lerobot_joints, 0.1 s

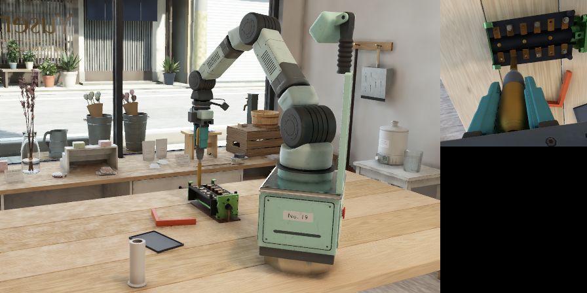R joints 48 40 11 89 -9 52 -78, 409 -380 238, 0 0 -100, -70 71 0, 30. Camera -153 1513 623, 25 -95 -20, -97 -26 3
{"j1.pos": 47.9, "j2.pos": 40.3, "j3.pos": 11.0, "j4.pos": 89.2, "j5.pos": -9.0, "j6.pos": 51.5, "j7.pos": -78.2, "grip.pos": 32}

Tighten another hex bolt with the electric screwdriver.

{"j1.pos": 47.9, "j2.pos": 40.4, "j3.pos": 10.9, "j4.pos": 89.1, "j5.pos": -8.9, "j6.pos": 51.4, "j7.pos": -78.2, "grip.pos": 21}
